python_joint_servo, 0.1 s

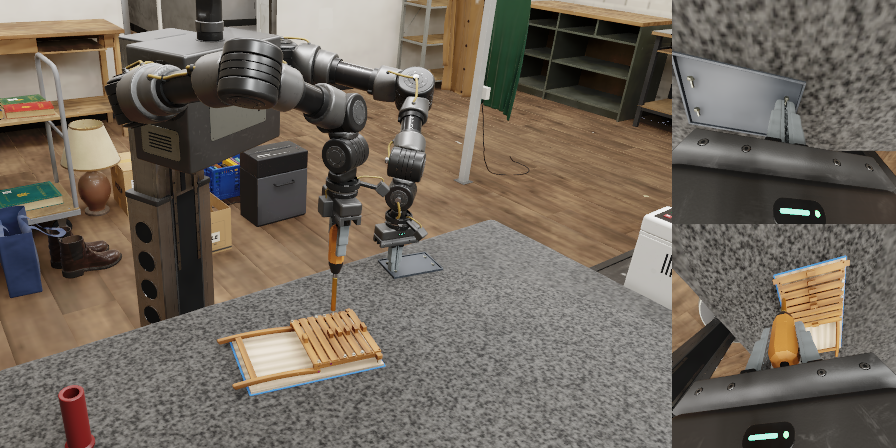R joints 111 15 -120 106 -63 14 -54, 499 -140 206, -2 -3 -100, 78 -62 0, 31. L joints 87 17 -123 91 -57 -4 -53, 506 163 15, 0 0 -100, -61 -79 0, 2. Torso joints 744. Base. Camera 1051 -1158 829, -43 79 -44, 86 50 5
right.servo_j([1.938, 0.267, -2.092, 1.843, -1.098, 0.253, -0.935])
right.gripper.move(0.031)
left.servo_j([1.510, 0.291, -2.141, 1.594, -0.987, -0.073, -0.926])
left.gripper.move(0.002)
torso.move(0.744)
base.move(0.000, 0.000, 0.000)

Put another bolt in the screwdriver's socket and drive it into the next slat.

right.servo_j([1.936, 0.262, -2.091, 1.844, -1.099, 0.250, -0.930])
right.gripper.move(0.000)
left.servo_j([1.508, 0.290, -2.142, 1.591, -0.985, -0.073, -0.927])
left.gripper.move(0.003)
